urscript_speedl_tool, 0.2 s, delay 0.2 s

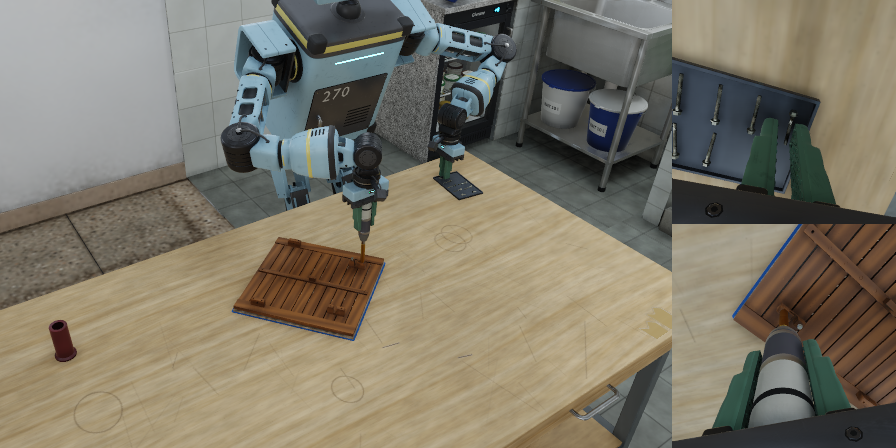R 97 979 1416, 1 100 0, -82 0 -57, 31. L 388 1121 1916, 0 100 0, -50 0 86, 12. Base. Camera 1143, 1 57 82, 100 -3 0

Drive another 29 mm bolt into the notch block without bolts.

speedl(in_tool([0.000, 0.000, 0.000, 0.00, 0.00, 0.00]), a=5) # right
rq_move(252) # right
speedl(in_tool([0.001, 0.000, 0.012, 0.00, 0.00, 0.00]), a=5) # left
rq_move(228) # left
set_base([0.000, 0.000, 0.00])
